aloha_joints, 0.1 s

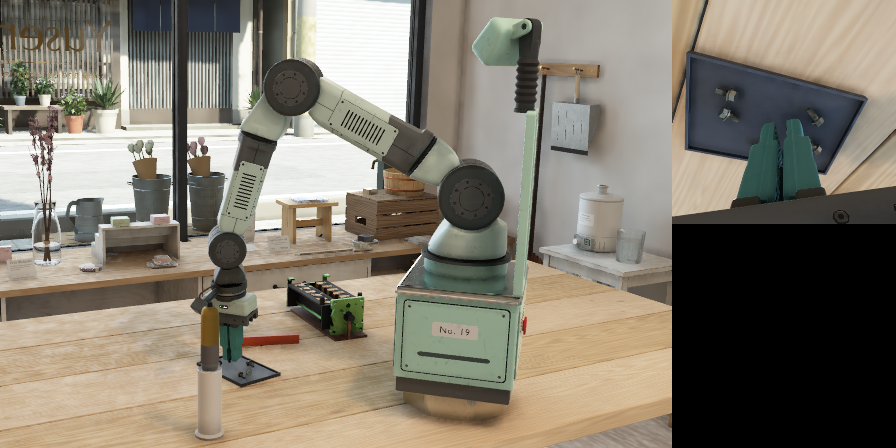R joints -9 55 -2 109 -16 18 119, 440 -1 36, -1 -12 -99, 99 -10 0, 8. Camera -154 1513 623, 25 -95 -20, -97 -26 3
[-0.158, 0.961, -0.040, 1.903, -0.286, 0.316, 2.086, 0.09]

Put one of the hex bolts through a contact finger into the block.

[-0.101, 0.879, -0.032, 1.944, -0.283, 0.353, 2.042, 0.06]
